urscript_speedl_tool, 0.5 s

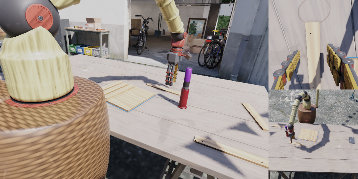R 250 362 959, 0 100 0, -62 -1 -79, 62. Base. Camera 437, 2 41 91, 100 -4 0

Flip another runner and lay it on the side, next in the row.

speedl(in_tool([-0.035, -0.002, 0.049, 0.00, 0.00, 0.00]), a=5)
rq_move(155)
set_base([0.000, 0.000, 0.000])
